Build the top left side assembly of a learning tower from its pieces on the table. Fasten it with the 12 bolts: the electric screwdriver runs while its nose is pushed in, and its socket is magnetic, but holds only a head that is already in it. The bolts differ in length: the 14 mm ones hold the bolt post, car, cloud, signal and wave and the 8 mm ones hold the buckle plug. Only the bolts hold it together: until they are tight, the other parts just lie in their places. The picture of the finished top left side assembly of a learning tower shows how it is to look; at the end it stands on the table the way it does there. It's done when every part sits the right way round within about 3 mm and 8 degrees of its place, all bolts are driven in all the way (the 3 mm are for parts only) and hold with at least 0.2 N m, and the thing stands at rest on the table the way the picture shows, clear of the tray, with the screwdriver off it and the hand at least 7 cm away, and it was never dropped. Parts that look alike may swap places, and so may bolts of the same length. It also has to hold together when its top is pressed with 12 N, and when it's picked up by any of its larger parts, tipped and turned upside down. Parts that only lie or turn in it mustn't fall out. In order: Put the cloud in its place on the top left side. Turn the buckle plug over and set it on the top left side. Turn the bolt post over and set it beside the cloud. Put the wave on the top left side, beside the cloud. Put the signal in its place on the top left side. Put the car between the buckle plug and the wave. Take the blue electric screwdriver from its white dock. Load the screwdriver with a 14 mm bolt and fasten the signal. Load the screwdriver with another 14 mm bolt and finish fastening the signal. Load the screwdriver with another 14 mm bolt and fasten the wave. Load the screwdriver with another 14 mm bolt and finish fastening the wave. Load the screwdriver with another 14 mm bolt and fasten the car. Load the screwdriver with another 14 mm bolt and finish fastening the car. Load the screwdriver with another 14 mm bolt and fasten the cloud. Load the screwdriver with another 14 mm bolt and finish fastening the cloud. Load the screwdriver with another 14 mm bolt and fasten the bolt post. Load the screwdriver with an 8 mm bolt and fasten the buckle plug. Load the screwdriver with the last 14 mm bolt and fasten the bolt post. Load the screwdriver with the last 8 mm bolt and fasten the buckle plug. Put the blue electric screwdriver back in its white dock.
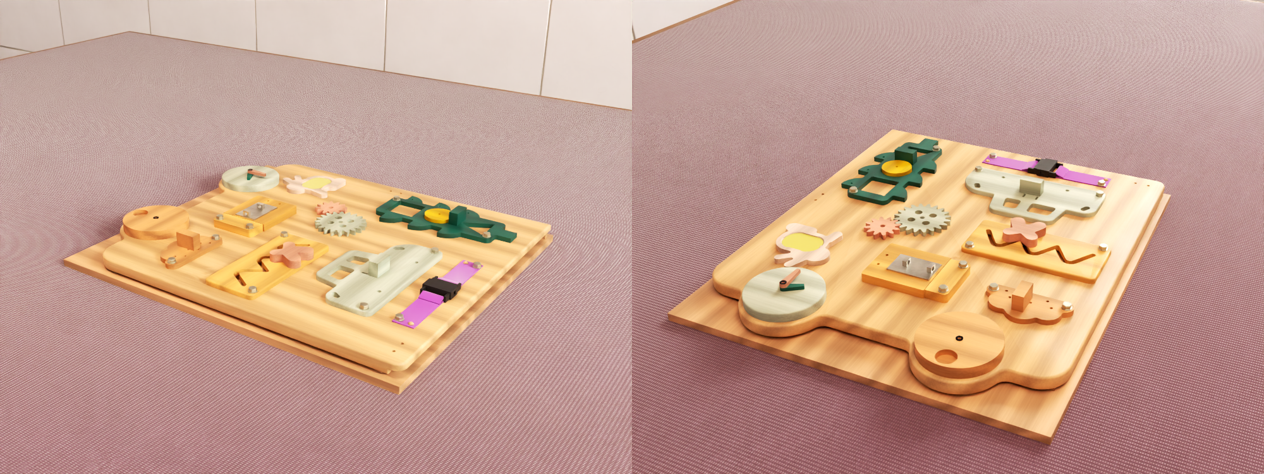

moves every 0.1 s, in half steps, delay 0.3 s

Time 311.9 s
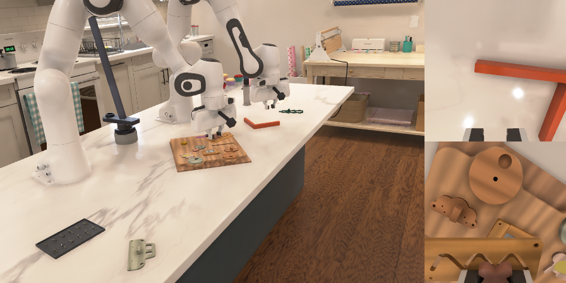C520 R497618595501600500421501439027e411489583 L564618687500600500407500463020e486482696

R508510549500536500500 L559498585500534500500
R505520530500524500500 L558498587500534500500
R504522515501512499500 L558500584500534497500
R503520506 L554504580500532497500
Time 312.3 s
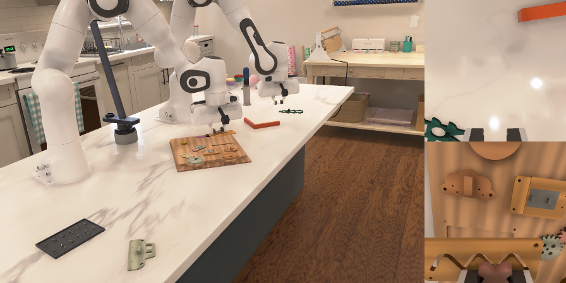C520 R499618609500600500404500471027e411492590 L576619705500600500401500489020e494485699

R500514503 L549506573500528500500
R499508499501502501500 L538510553500520500500
L526514536500514500500e526520505
L513514518
